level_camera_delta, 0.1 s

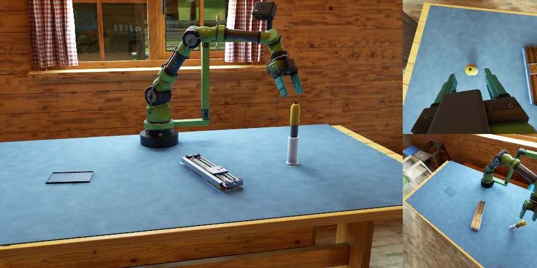R 337 294 1590, 30 86 -42, -83 2 -55, 66. Camera 570, 0 28 96, 100 0 0

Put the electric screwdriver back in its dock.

done
